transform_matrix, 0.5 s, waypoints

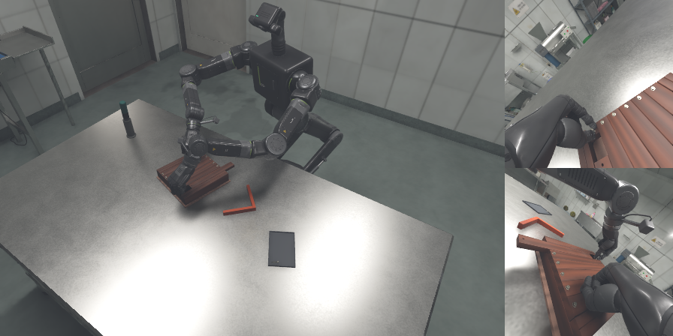R 572 75 37, 22 28 -93, 60 71 36, 0, tips 34 68 98, 21 43 63, 5 40 64, -10 38 59, -22 37 55. L 720 220 52, 0 0 -100, -100 -9 0, 0, tips 11 -38 125, 21 -51 125, 7 -45 70, -10 -42 61, -22 -41 56. Base. Camera 1042 1152 1059, -43 -59 -68, -81 59 1
right matrix: -0.769 0.601 0.217 0.572 0.639 0.715 0.284 0.075 0.016 0.357 -0.934 0.037; gripper: 0.000; thumb: 0.034 0.068 0.098; index: 0.021 0.043 0.063; middle: 0.005 0.040 0.064; ring: -0.010 0.038 0.059; little: -0.022 0.037 0.055
left matrix: 0.093 -0.996 0.000 0.720 -0.996 -0.093 0.000 0.220 0.000 0.000 -1.000 0.052; gripper: 0.000; thumb: 0.011 -0.038 0.125; index: 0.021 -0.051 0.125; middle: 0.007 -0.045 0.070; ring: -0.010 -0.042 0.061; little: -0.022 -0.041 0.056
base: 0.000 0.000 0.000

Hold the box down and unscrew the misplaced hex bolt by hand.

right matrix: -0.766 0.604 0.219 0.572 0.643 0.720 0.263 0.072 0.001 0.342 -0.940 0.019; thumb: 0.032 0.057 0.108; index: 0.021 0.042 0.064
left matrix: 0.093 -0.996 0.000 0.721 -0.996 -0.093 0.000 0.220 0.000 0.000 -1.000 0.052; thumb: 0.019 -0.047 0.122; index: 0.018 -0.044 0.122
